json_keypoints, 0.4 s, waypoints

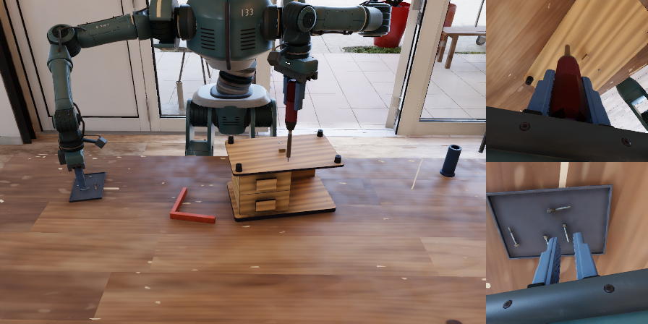R 409 -451 38, 0 0 -100, 93 37 0, 18. L 487 182 342, 0 0 -100, -82 -57 0, 31. Base. Camera 1442 70 753, -85 -1 -53, -2 100 0
{"right": {"points": [409.0, -450.5, 157.9, 391.5, -457.8, 37.9, 426.8, -443.6, 37.9]}, "left": {"points": [487.1, 181.6, 461.9, 466.1, 167.2, 341.9, 508.2, 196.5, 342.0]}, "base": [0.0, 0.0, 0.000]}

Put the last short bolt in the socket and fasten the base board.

{"right": {"points": [408.8, -450.5, 158.0, 391.3, -457.8, 38.0, 426.6, -443.6, 38.0]}, "left": {"points": [487.5, 180.8, 453.8, 479.4, 175.3, 333.7, 495.8, 186.8, 333.8]}, "base": [0.1, 0.0, 0.000]}
